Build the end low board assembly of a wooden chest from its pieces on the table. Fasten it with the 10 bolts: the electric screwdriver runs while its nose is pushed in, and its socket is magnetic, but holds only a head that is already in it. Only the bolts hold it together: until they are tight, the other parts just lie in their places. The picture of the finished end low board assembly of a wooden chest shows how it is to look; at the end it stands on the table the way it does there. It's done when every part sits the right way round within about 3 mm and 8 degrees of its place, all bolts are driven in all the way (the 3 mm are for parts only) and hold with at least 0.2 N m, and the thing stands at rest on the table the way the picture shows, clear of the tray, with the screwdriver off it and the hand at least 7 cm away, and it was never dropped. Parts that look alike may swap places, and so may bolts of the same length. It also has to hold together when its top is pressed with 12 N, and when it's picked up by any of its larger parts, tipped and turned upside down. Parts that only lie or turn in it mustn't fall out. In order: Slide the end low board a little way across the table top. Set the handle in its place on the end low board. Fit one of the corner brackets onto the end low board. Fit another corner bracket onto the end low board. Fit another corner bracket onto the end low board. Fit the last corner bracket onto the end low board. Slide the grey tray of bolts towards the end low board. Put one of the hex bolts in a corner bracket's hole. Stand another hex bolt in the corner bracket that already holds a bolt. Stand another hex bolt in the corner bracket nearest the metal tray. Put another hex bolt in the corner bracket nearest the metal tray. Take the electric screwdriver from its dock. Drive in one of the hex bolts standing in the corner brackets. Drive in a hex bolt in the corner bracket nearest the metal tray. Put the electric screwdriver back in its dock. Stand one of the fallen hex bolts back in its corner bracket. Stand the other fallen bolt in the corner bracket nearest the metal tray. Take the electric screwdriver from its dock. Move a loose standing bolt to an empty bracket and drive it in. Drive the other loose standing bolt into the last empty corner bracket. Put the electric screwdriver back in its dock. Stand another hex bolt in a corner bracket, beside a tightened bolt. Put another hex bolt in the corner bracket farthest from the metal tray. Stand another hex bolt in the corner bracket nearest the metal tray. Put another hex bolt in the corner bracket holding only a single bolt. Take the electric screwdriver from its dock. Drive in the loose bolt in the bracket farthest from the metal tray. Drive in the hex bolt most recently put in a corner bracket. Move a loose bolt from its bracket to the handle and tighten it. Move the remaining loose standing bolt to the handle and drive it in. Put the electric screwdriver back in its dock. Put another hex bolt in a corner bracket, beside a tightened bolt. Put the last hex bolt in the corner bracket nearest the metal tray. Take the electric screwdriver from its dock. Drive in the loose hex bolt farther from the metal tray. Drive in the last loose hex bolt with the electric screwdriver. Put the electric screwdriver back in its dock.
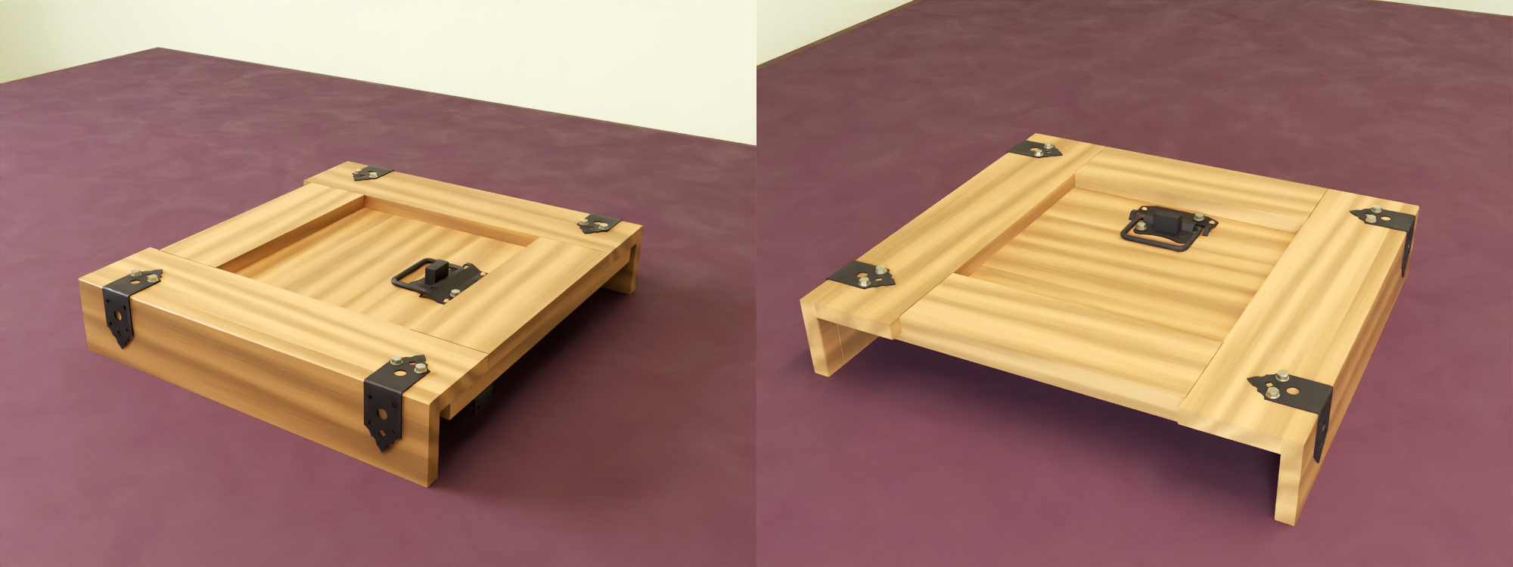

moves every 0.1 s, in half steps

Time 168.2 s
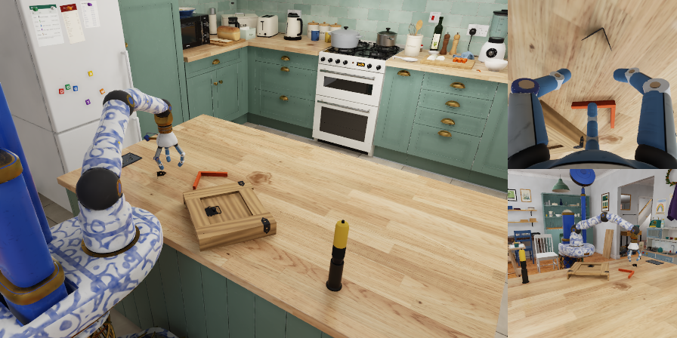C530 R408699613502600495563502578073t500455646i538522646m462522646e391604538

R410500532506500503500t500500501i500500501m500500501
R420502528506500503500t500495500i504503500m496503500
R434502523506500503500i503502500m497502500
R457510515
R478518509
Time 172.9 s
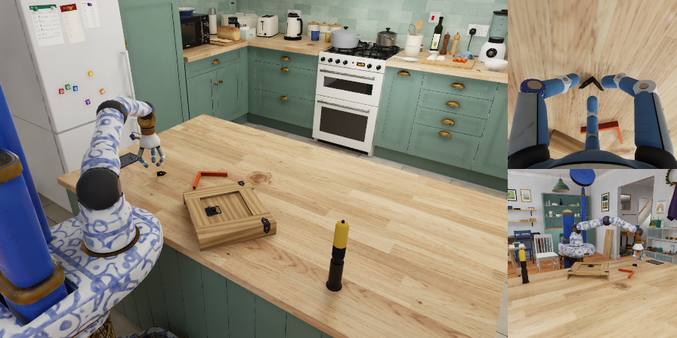C530 R391703619500600499579501561023t500475642i515508639m485508639e384612539

R514508495500554500500t500519490i479488486m521488486e489500497
R517510495501560499500t500487501i514508497m486508497
R516512496501562499500t500491496i516510500m484510500
R516510496500558500500t500488496i517511501m483511501
R513510496500554500500t500495495i506504500m494504500
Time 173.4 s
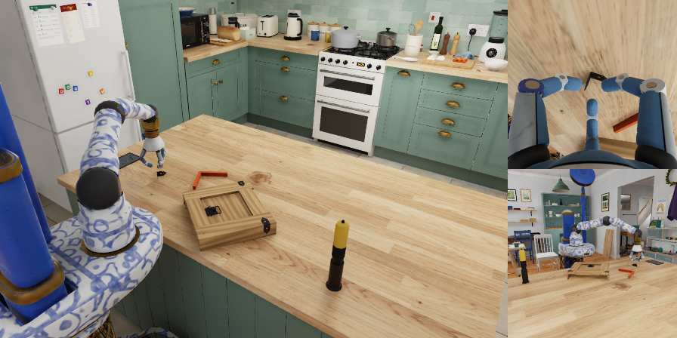C530 R396706616500600500599500511035t500474634i522512632m478512633e382613539

R511508498500546500500t500496498i501501500m499501500
R509506497500538500500t500500499i498499500m502499500
R509504497500530500500t500506499i498499500m502499500
R507504499500522500500t500500499i495497498m505497498
R504502499500512500500t500508496i486492492m514492492
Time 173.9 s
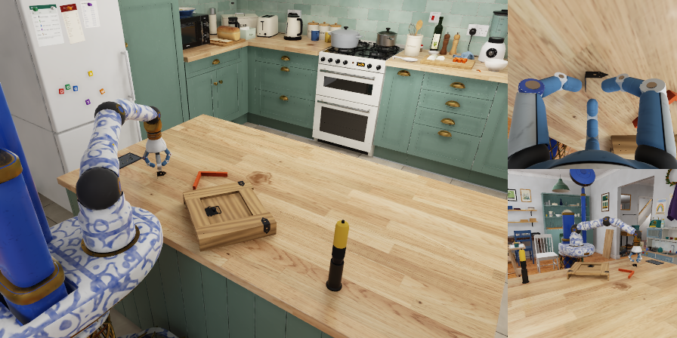C530 R398707615500600500598500482032t500475632i520511632m480512632e382613539

Rt500512493i480489486m520488486
R500500500i484491489m515491489
Rt500498504i510506507m490506507
Rt500493506m487509509
hold
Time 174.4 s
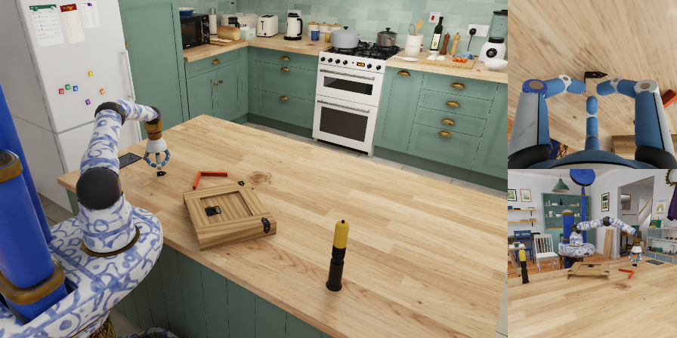C530 R398708615500600500598500481023t500479632i516509631m484509631e382614540

Ri506504503
R500498500500502500500
hold
hold
hold
R500508503
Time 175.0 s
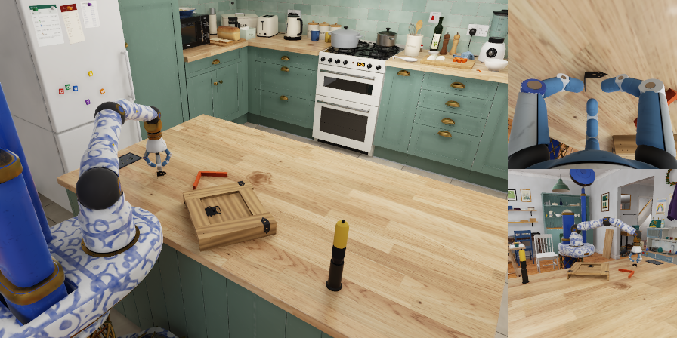C530 R398708615500600500598500480029t500477632i520511633m480511632e382614540

R498522510
R497534514
R500540508
R501536504
R500528503
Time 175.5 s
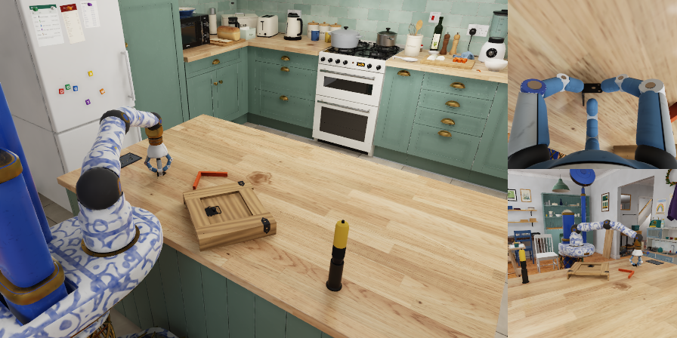C530 R398716617500600500598500480029t500477632i520511633m480511632e384622541

R500518500
hold
hold
R500500500
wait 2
Rt500506500i496497500m504498500
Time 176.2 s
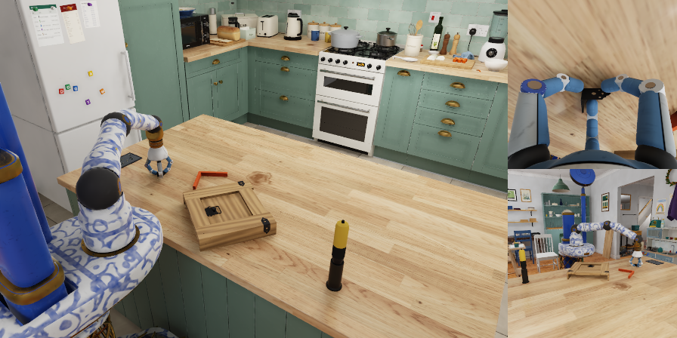C530 R398718617500600500598500480029t500477632i520511633m480511632e384624542

hold
Ri495497500m504498500
Rt500503500i495498500m504498500
Rt500503500i495498500m504498500
Rt500503500i495497500m504498500
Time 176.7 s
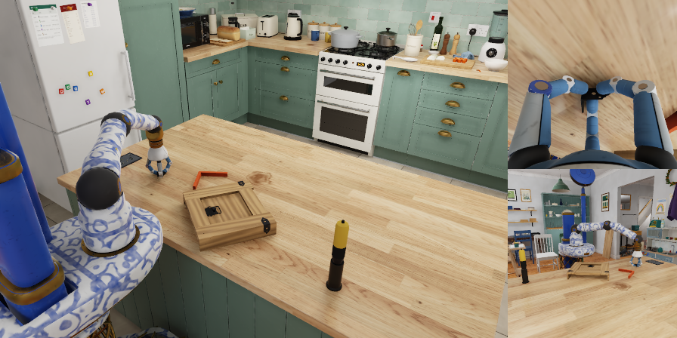C530 R398718617500600500598500480016t500484633i513508633m486508633e384624542

Rt500504500i495497500m504498500
Rt500504500i495497500m504498500
Rt500504500i495497499m504497500
Rt500504500i495497499m504497500
Rt500505500i496498500m504497500
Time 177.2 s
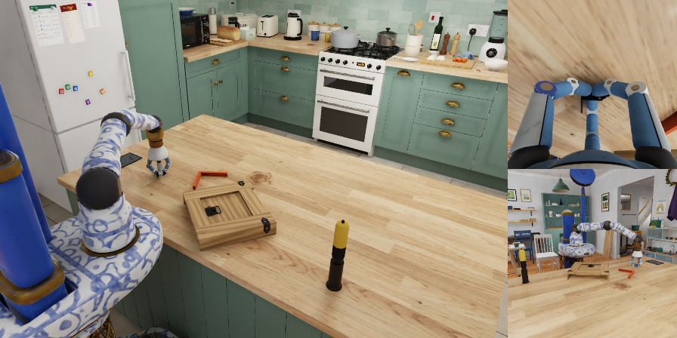C530 R398718617500600500598500480003t500490633i507504633m491505633e384624542

Rt500505500i499500500m500500499
Rt500505499i500500499m500501499
Rt500502498i496498497m504498497
Rt500503497i493495495m507496496
Rt500503496i492495494m508495495
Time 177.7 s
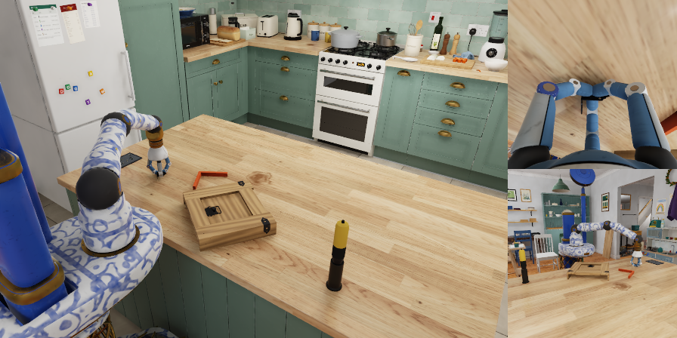C530 R398718617500600500598500480000t500492633i506504633m491505633e384624542

hold
hold
R500498500
R501480501
R501454501
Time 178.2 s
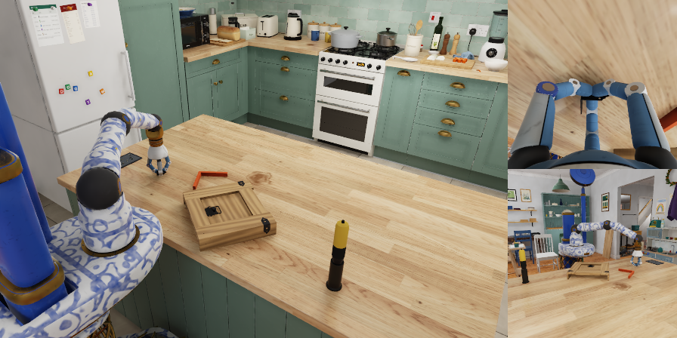C530 R398716617500600500598500480000t500492633i506504633m491504633e384623542

R505428493
R509414483499498499500
R523426463499488499500
R539456439500472500500
R550480421499464501500e497416465
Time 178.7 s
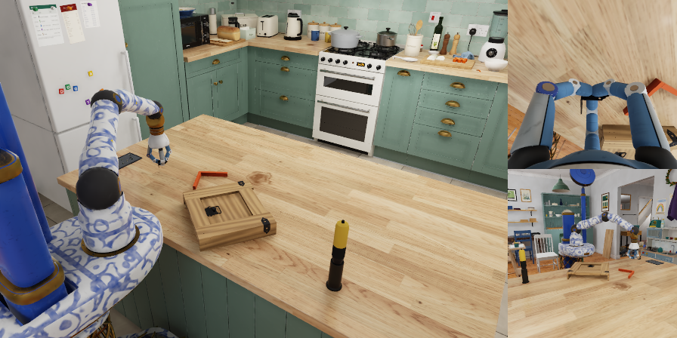C530 R403700610500600501599500490000t500492633i506504633m491504633e382603536

R559492413497464500500
R560498412499466499500
R560498412499466499500
R560498415499464499500
R558498416497464500500
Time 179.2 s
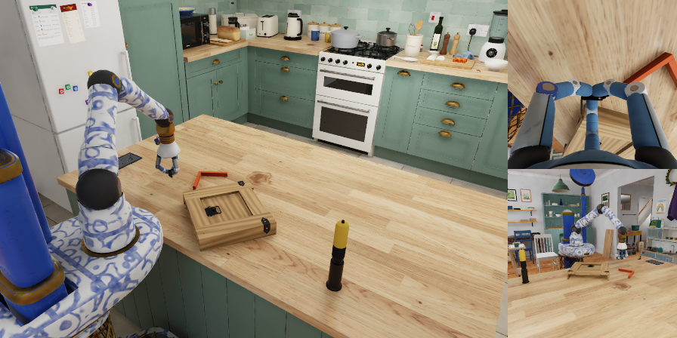C530 R419699586500600501597500526000t500492633i506504633m491504633e388584527

R560498415497466500500
R559498413497466500500
R559500413499466499500
R557500414499466499500
R559500413497466500500
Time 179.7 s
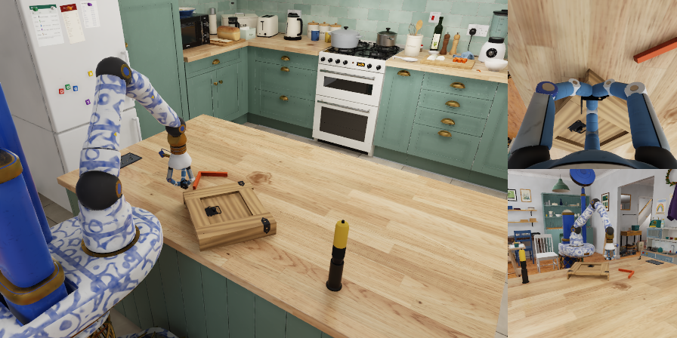C530 R434699564500600500584500555000t500492632i506504633m491504633e400573517

R560500415497466500500
R560500415499464499500i493496495
R560500412499466499500
R559498413500466500500
R558500419499466501500
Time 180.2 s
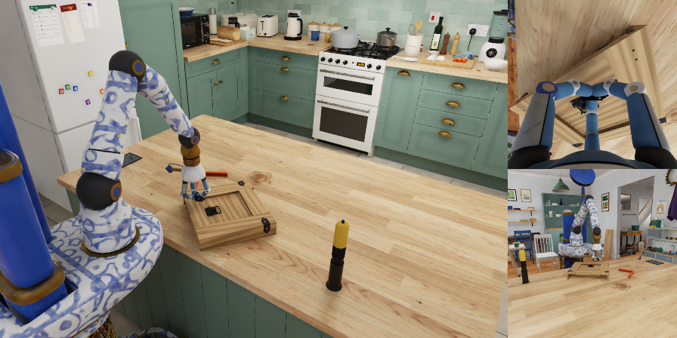C530 R449698542500600501562499579000t500492632i506503633m492504632e414566507

R558498419497466500500
R558496416499466499500
R558494416499466499500
R558496416499466499500
R555496419499466501500e536494459
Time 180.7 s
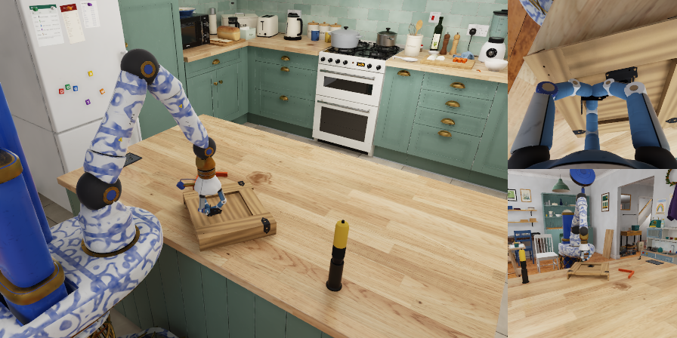C530 R464698520500600500534500594000t500492632i506503633m492504632e426562495

R551496423499468501500
R544498435499474499500
R536500450499480499500
R522500471499488499500
hold
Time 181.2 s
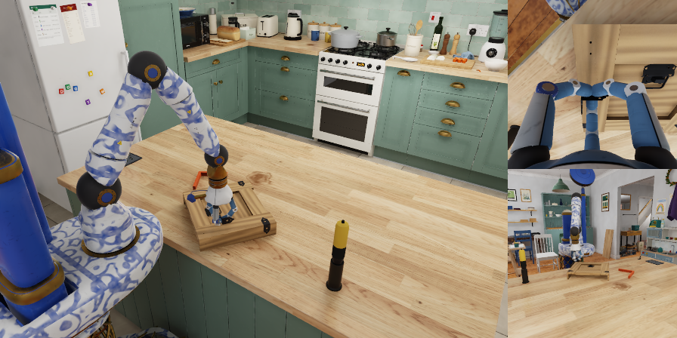C530 R472697507500600500515500599000t500492632i506503633m492504632e433562486

R500500497
hold
hold
hold
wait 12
R493500495498500507500
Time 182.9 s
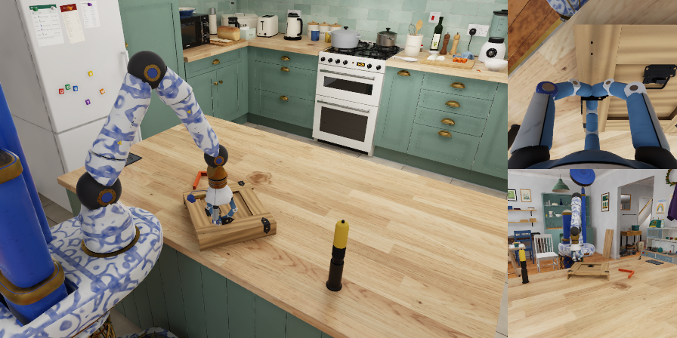C530 R472697507501600500516500599000t500492632i506503633m492504632e433562486

R485504490497500514500
R475506482492500521500
R465504477489500526500
R467504476489500529500
R468508475490500528500
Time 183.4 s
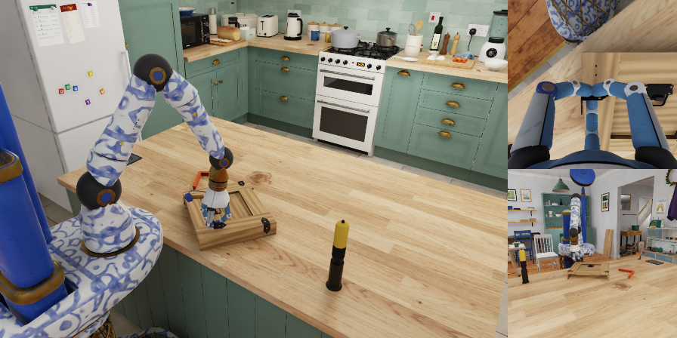C530 R465698502484599494515509598000t500492632i506503633m492504632e437564487

R474508481492500524500
R479508486494500520500
R489512494497500511500
R494518500
R496518501
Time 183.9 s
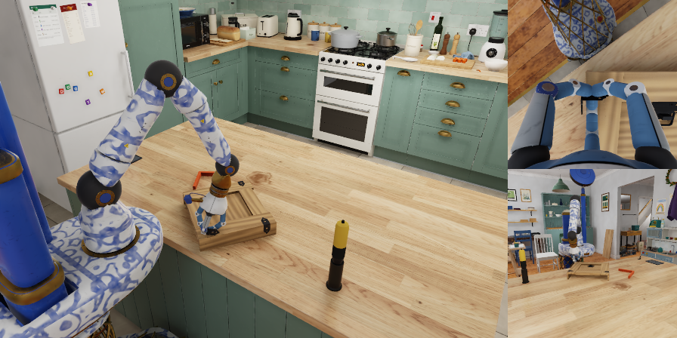C530 R459702498468594488513516598000t500492632i506503633m492504632e442568489

R499514501
R501510501
hold
hold
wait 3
R499500501
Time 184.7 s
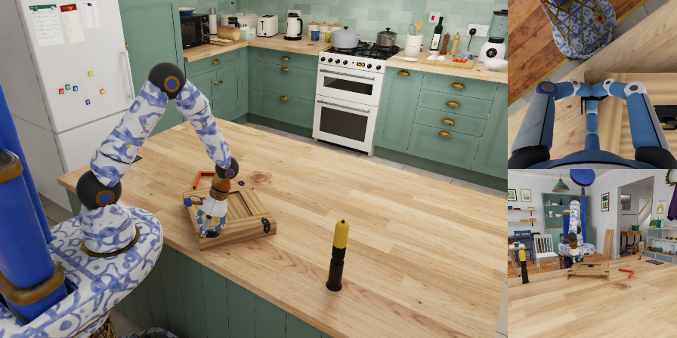C530 R459704499468594488513516598000t500492632i506503633m492504632e444570490

R500500503
R500502503
R499504501
R500504500
R500504500
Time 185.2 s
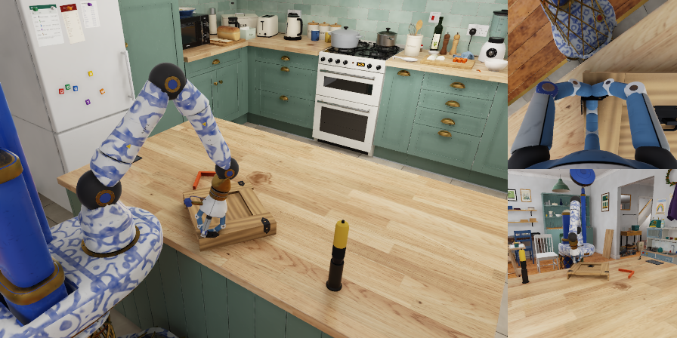C530 R458705499468594488513516598000t500492632i506503633m492504632e444570490

R500500500
hold
hold
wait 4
R500500500499500499500
R500500500500500494500t500501499i497499497m504499497
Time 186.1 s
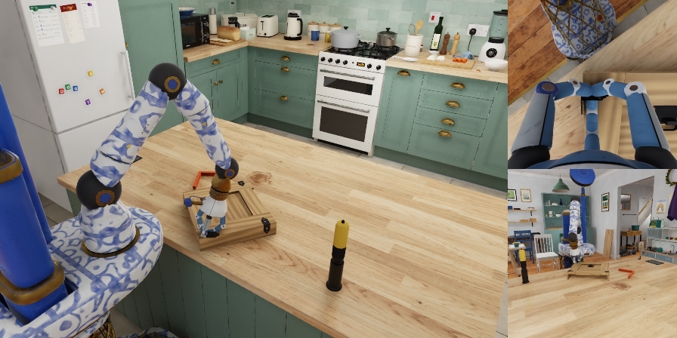C530 R459705499469594488513517598000t500492632i506503633m492504632e444570490

R500500500503500489500t500497500i503502499m499501499
R500498500505500487500t500494500i506504500m496503500
R500498500505500487500t500496501m497502501
R500500500503500489500t500493501i507505501m494504501
R500500500503500489500t500496500i504503500m497502500
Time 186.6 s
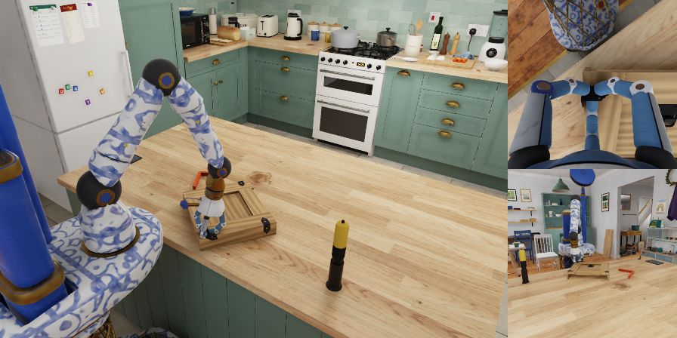C530 R459705499478597491514512598011t500487633i511506632m488507633e440567489

R500500500505500487500t500493500i506504500m494504500
R499500499505502487500t500497500i503501500m498501500
R499500499505500487500t500494500i506503500m495503500
R499500499505500487500t500497500i503502500m497502500
R499502499503500489500t500494500i506504500m494504500
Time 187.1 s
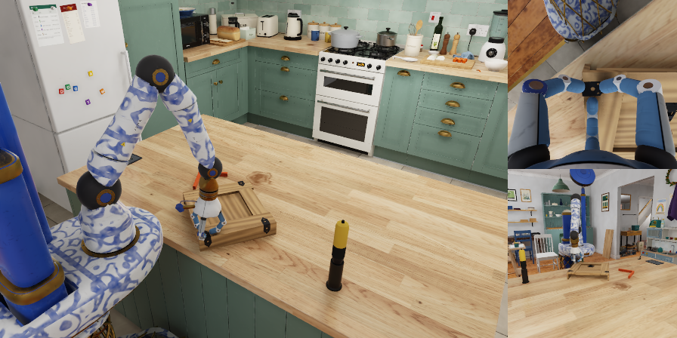C530 R460705499490599496516506599026t500478633i518510632m482510633e437564487

R499502499503500489500t500498500i502501500m497502500
R500500500505500487500t500494500i506503500m494503500
R500500500503500489500t500497500i502501500m498501500
R503498500503500492500t500495500i505503500m496502500
R504492502
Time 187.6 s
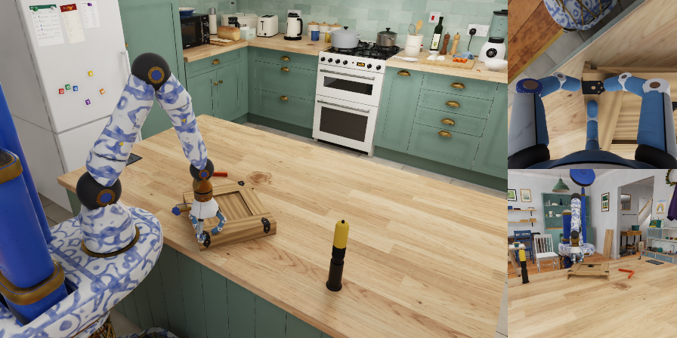C530 R460705499499600498516502599038t500473632i523513632m477513633e435563486

R504480502501500499500
R501478501
hold
R500496500
hold
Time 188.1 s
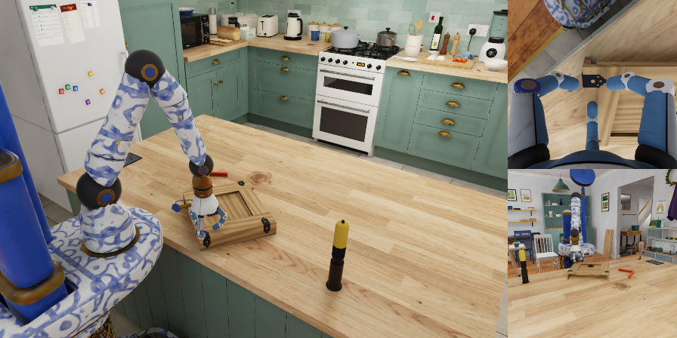C530 R461702500500600499516501599043t500471632i526515633m475515633e432561484

hold
hold
R501500501500498500500
R503500506500492500500
R507498510500484500500
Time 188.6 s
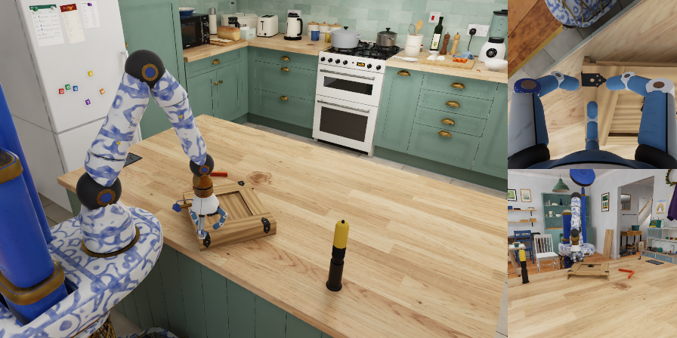C530 R461702500500600499512501599043t500471632i526515633m475515633e432561484

R511496517500474500500
R513494523500468500500
R516494526500464500500
R517494528500462500500
R515494525500464500500
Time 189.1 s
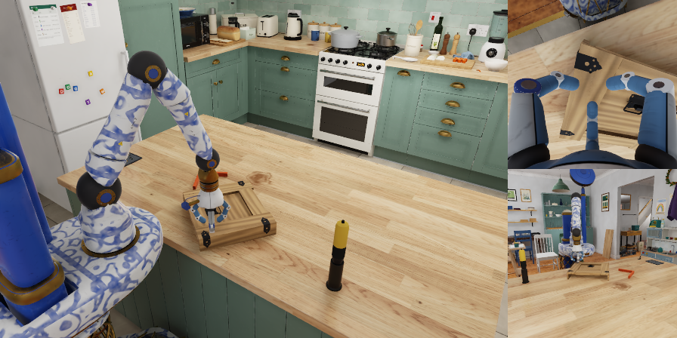C530 R464700507500600499481501598043t500471632i526515633m475515633e433562485

R511496520501470499500
R506496516501476499500
R505498512500482500500
R504498507
hold
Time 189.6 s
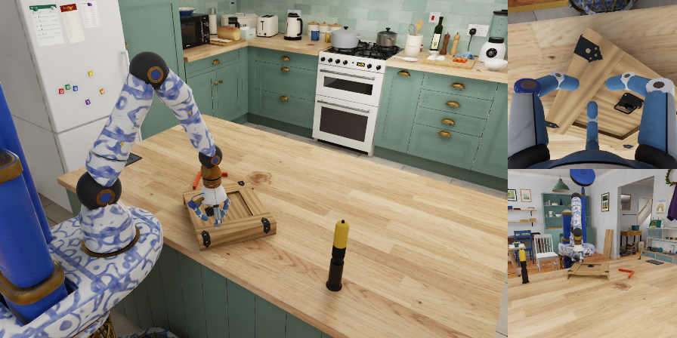C530 R465700510500600499465501594043t500471632i526515633m475515633e434562486

R500500500
hold
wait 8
R500490500
R499474501
R497472500
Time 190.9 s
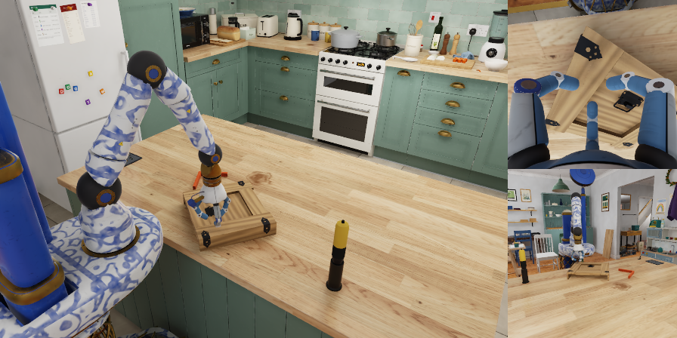C530 R465697510500600499465501594043t500471632i526515633m475515633e432561485

hold
hold
R501500501
hold
hold
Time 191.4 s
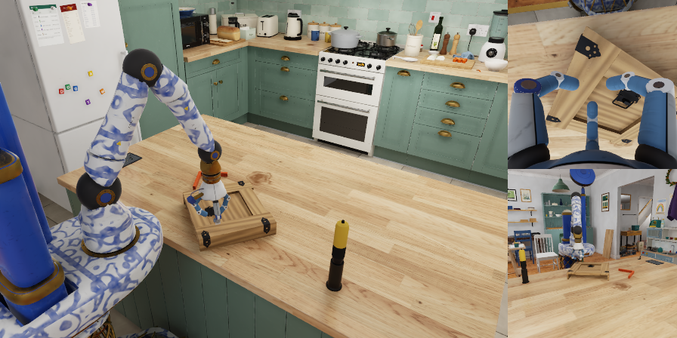C530 R465695510500600499465501594043t500471632i526515633m475515633e431560484

B500504500
B500514500
B500526500
B500531500
B500529500
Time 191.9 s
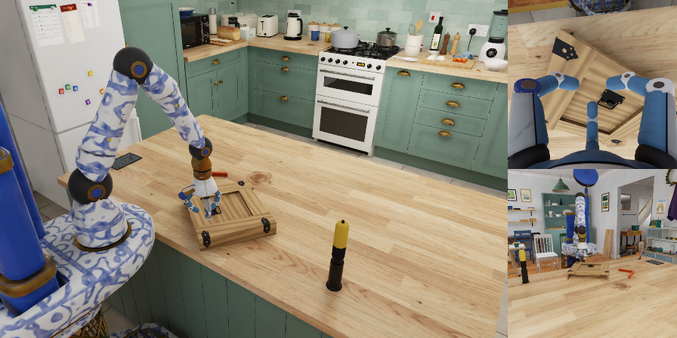C530 R456695516500600499465501594043t500471632i526515633m475515633e424560489

B500520500
hold
hold
hold
hold
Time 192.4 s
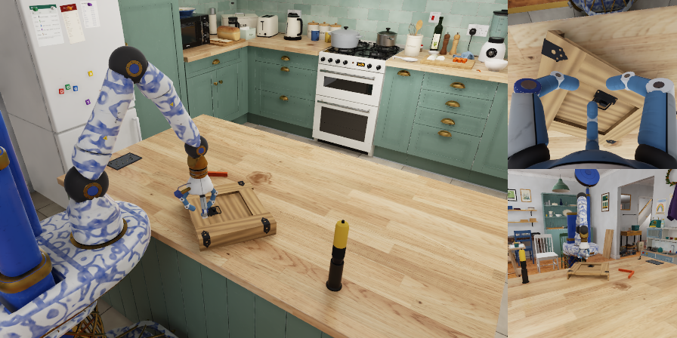C530 R453695518500600499465501594043t500471632i526515633m475515633e420560492

hold
hold
hold
hold
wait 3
R503500497
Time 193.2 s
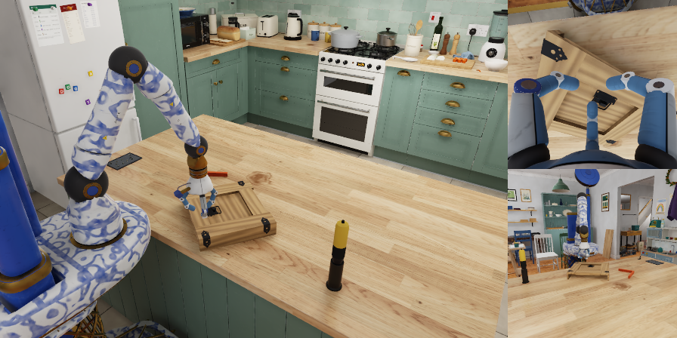C530 R453695518500600499465501594043t500471632i526515633m475515633e420560492

R515504489
R529510478
R539516472
R541516470
R538512473
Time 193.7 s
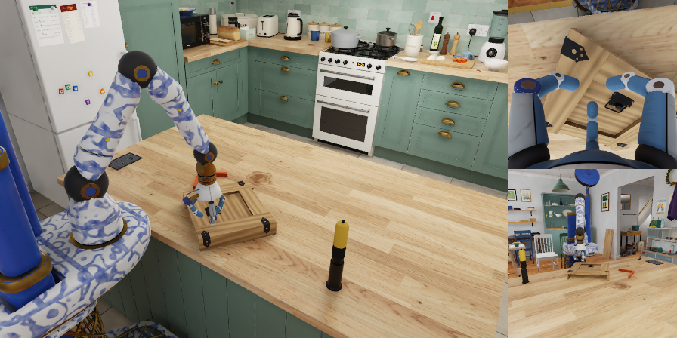C530 R462699512500600499465501594043t500471632i526515633m475515633e426563490

R532510479
R517506487
hold
hold
hold
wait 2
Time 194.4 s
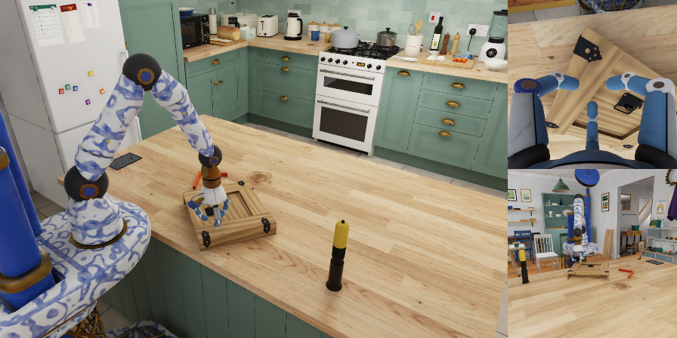C530 R465700510500600499465501594043t500471632i526515633m475515633e429564489

hold
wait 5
R499500496503500500500
R492504483510500502500
R483506470517500506500
R476508459521500508500
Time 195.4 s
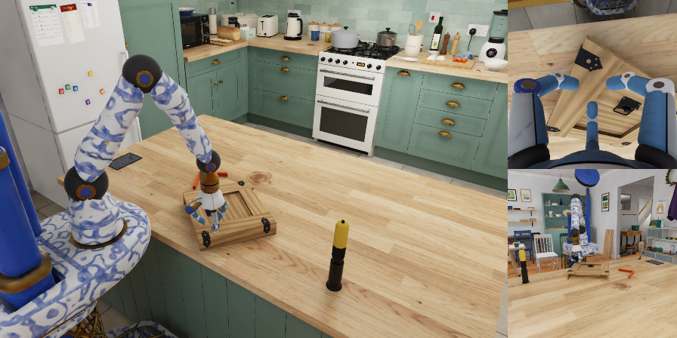C530 R462700506498600508465492593043t500470632i526515633m475515633e430563483

R476508459524498508500
R480508467521498508500
R485508475515500505500
R492512488
R496514498
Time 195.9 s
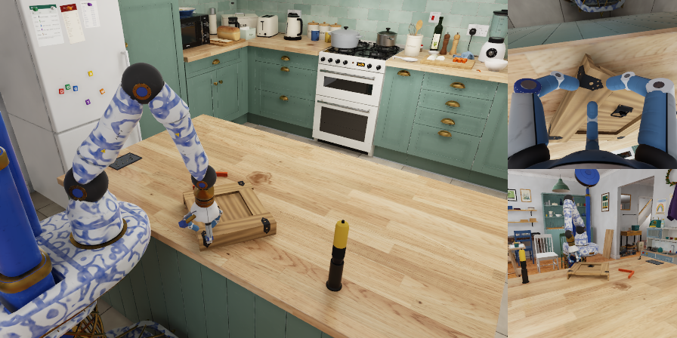C530 R458702500494598520465479591043t500470632i526515633m475515633e435564467

R497516503
R497512503
R497506503
R499502501
hold
hold
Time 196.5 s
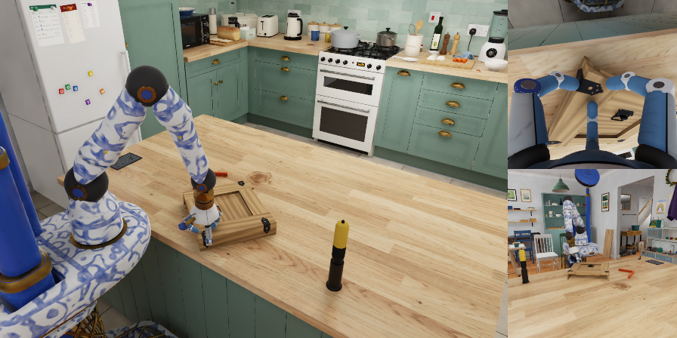C530 R457705501494598520465479591043t500470632i526515633m475515633e437566467

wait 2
R501500501
R500500503
hold
R499500501
R500500503
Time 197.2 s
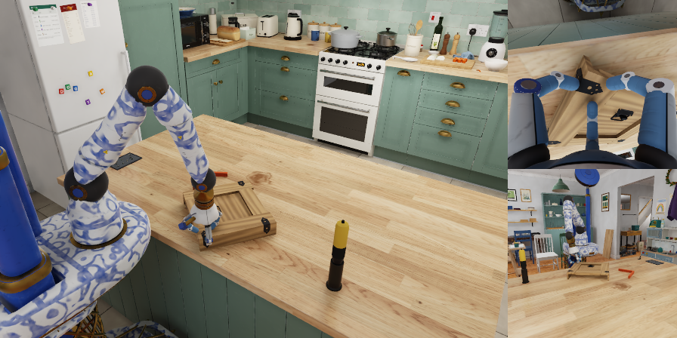C530 R457705501494598520465479591043t500470632i526515633m475515633e437566467

R498500504
hold
R499500501
R499500501
R498500504
hold
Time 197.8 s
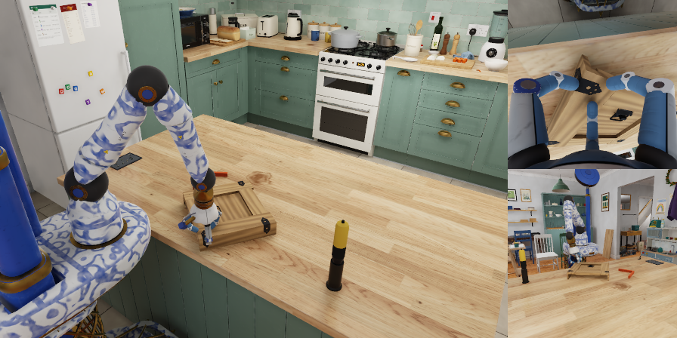C530 R457705502494598520465479591044t500470633i526515633m475515633e437566468

R501500499
hold
hold
hold
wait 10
R497500497
